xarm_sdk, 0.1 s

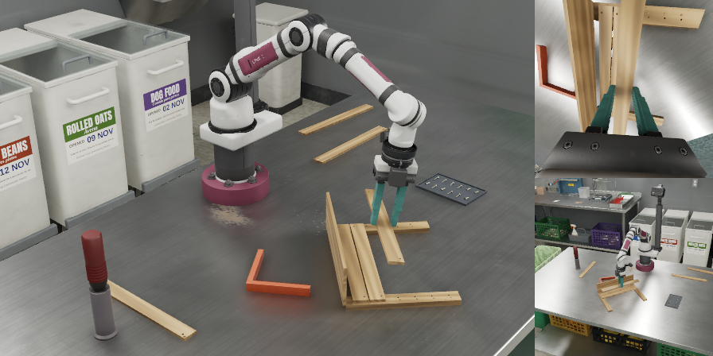R 484 -47 113, -11 -10 -99, 70 70 -14, 30. Camera 1293 -1259 952, -61 65 -45, 74 67 -3
arm.set_servo_cartesian([483.8, -46.9, 113.4, -171.7, -0.5, 135.2])
arm.set_gripper_position(323)

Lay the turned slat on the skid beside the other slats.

arm.set_servo_cartesian([486.9, -43.2, 68.0, -172.1, -0.2, 134.9])
arm.set_gripper_position(273)
